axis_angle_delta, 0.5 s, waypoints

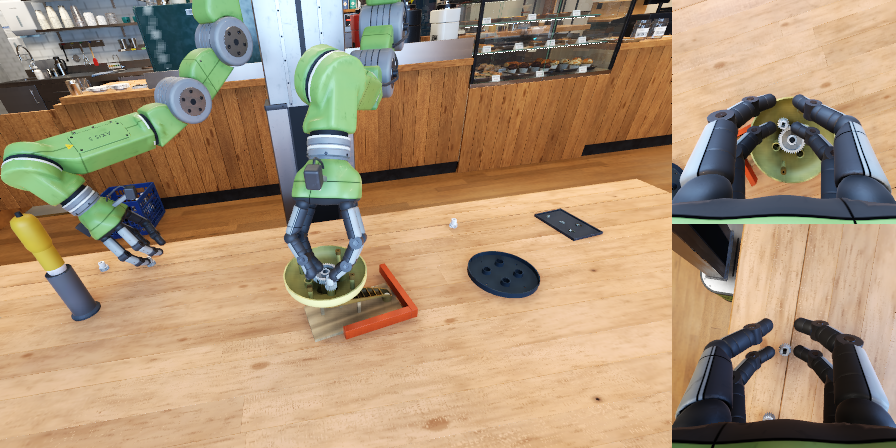R 341 -413 37, -8 46 -88, 98 18 0, 22, tips 19 -19 147, 18 19 146, -18 19 147, -18 -20 146. L 625 -38 150, 43 -15 -89, -34 -94 0, 17, tips 18 17 147, 18 -17 146, -18 -16 146, -18 17 147. Base. Camera 971 -53 437, -84 8 -53, 14 99 -7

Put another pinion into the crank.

right position: 0.1 -0.1 -0.5; rotation: 0.49 -0.86 -0.17 0.5; gripper: 2.3; thumb: 0.0 0.0 0.0; index: 0.0 0.0 0.0; middle: 0.0 0.1 0.0; ring: 0.0 0.0 0.1
left position: -3.9 4.7 1.5; rotation: 0.42 0.28 -0.86 17.4; gripper: 1.9; thumb: 0.0 0.1 0.0; index: 0.0 0.0 0.0; middle: 0.0 -0.1 0.0; ring: 0.0 0.1 0.0
base: 0.0 0.0 0.0
